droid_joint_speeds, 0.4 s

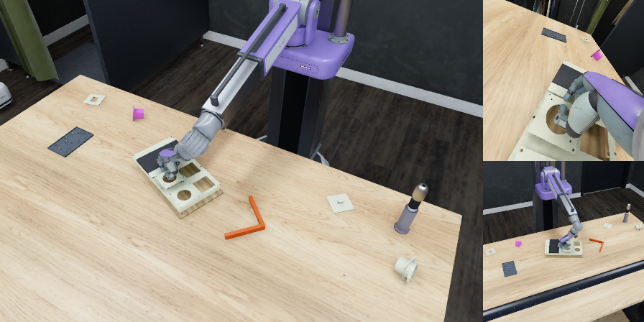R joints 1 77 224 -40 -80 126, 757 -139 46, 26 -9 -96, -40 -91 -2, 0, tips 18 37 104, 19 59 104, 7 33 72, -8 29 66, -17 31 59. Torso joints 660. Base. Camera 1425 511 1021, -62 -33 -71, -48 88 1

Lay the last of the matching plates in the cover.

[0.00, -0.02, 0.001, -0.02, 0.02, -0.02, 1.00, 0.000, 0.000, 0.000, 0.000, 0.000, 0.000, 0.000, 0.000, 0.000, 0.000, 0.000, 0.000, 0.000, 0.000, 0.000, 0.000, 0.000, 0.000, 0.000]
